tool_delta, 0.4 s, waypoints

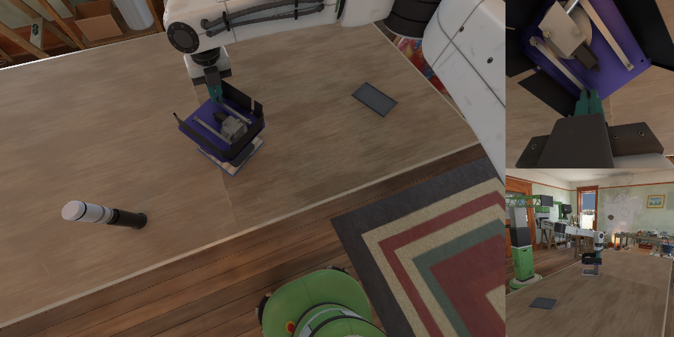R -103 406 380, 0 100 0, -94 0 -35, 6. Base. Head -20 68. Camera 566, 0 93 37, 100 0 0

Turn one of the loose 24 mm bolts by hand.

R500500501500500555499 B500500500 E499500
